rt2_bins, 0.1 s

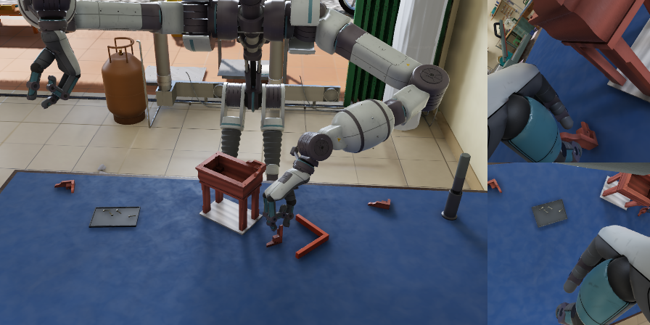R 782 -480 1252, 60 -44 -67, -40 57 -72, 7, tips 22 38 153, 23 78 155, 9 55 93. L 712 129 827, 26 7 -96, -58 81 -10, 10, tips 21 -37 153, 23 -80 155, 9 -54 92. Base. Camera 1868 103 1803, -83 -6 -55, -7 100 0

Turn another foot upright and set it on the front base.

0 128 128 128 128 128 128 239 128 128 128 128 128 128 128 128 128 128 128 124 128 128 128 233 128 128 128 128 128 128 128 128 128 128 128 128
